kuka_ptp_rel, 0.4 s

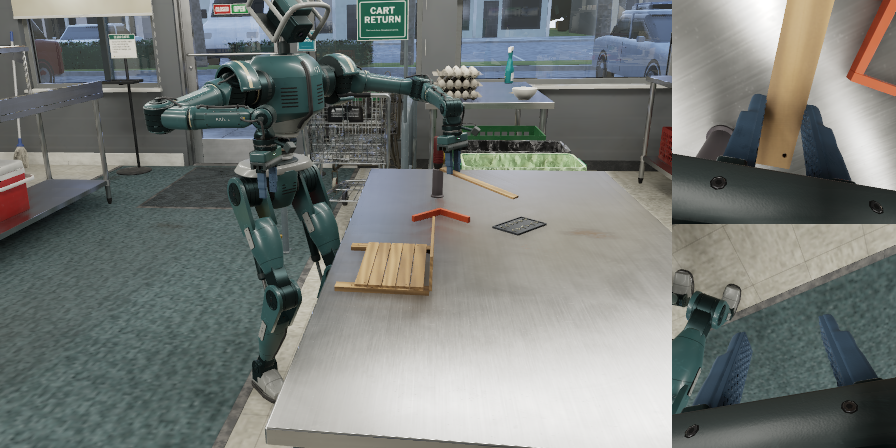R joints 61 75 -66 119 82 -91 13, 373 -335 173, -1 0 -100, 50 -87 -1, 56. L joints 72 62 -81 94 78 -80 34, 486 352 132, 8 0 -100, 3 -100 0, 30. Torso joints 406. Base. Camera 1776 -1292 631, -72 62 -32, 66 75 -2

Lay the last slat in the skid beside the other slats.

R: PTP_REL {A1 -0.06, A2 -0.02, A3 -0.04, A4 -0.02, A5 -0.07, A6 0.08, A7 0.00}
L: PTP_REL {A1 1.49, A2 -0.93, A3 -1.89, A4 11.20, A5 0.95, A6 -3.11, A7 -4.18}
L: GRIP(0.0)
